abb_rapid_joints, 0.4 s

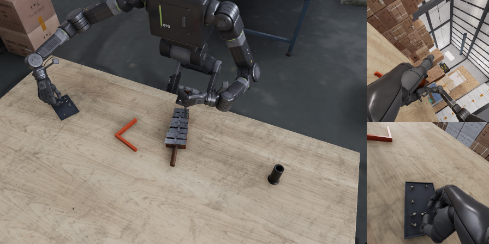R joints 46 58 -46 56 107 -66 -47, 492 -447 20, -20 23 -95, 84 54 -5, 5, tips 17 32 106, 18 62 108, 6 43 74, -10 40 66, -21 40 59. L joints -6 27 3 115 124 -56 12, 349 131 235, -24 -95 21, -97 23 -10, 0, tips 67 -95 79, 22 -32 70, 5 -30 61, -11 -29 58, -29 -50 72. Torso joints 281. Base. Camera 1167 517 1083, -58 -25 -77, -40 91 1
T_ROB_R: MoveAbsJ [46.3,57.7,-46.3,55.6,107.2,-66.1,-47.5], vmax, fine, tool0;
T_ROB_R: g_MoveTo 5.3;
T_ROB_R: Set_thumb [17.4,32.1,106.4];
T_ROB_R: Set_index [18.1,61.9,108.2];
T_ROB_R: Set_middle [6.4,43.0,74.1];
T_ROB_R: Set_ring [-9.6,40.4,65.6];
T_ROB_R: Set_little [-21.3,39.6,59.1];
T_ROB_L: MoveAbsJ [-5.7,27.3,3.0,115.0,124.1,-55.6,12.3], vmax, fine, tool0;
T_ROB_L: g_MoveTo 0.0;
T_ROB_L: Set_thumb [66.9,-95.0,78.8];
T_ROB_L: Set_index [21.6,-32.3,69.6];
T_ROB_L: Set_middle [4.9,-29.7,60.9];
T_ROB_L: Set_ring [-10.9,-28.6,58.4];
T_ROB_L: Set_little [-29.4,-49.7,72.1];
Set_torso [281.0];
Set_base [0.0,0.0,0.0];

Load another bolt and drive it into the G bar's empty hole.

T_ROB_R: MoveAbsJ [55.2,48.4,-47.1,35.5,106.6,-82.7,-69.2], vmax, fine, tool0;
T_ROB_R: Set_thumb [17.5,32.2,106.4];
T_ROB_R: Set_index [18.1,61.8,108.1];
T_ROB_R: Set_middle [6.3,43.0,73.4];
T_ROB_R: Set_little [-21.1,39.6,59.2];
T_ROB_L: MoveAbsJ [-5.6,27.5,3.0,115.1,124.0,-55.6,12.3], vmax, fine, tool0;
T_ROB_L: Set_thumb [64.4,-95.9,79.6];
T_ROB_L: Set_index [22.2,-35.0,64.0];
T_ROB_L: Set_middle [5.1,-32.7,58.2];
T_ROB_L: Set_ring [-11.0,-30.7,55.5];
T_ROB_L: Set_little [-29.4,-49.8,71.7];
Set_base [-0.1,0.2,0.0];
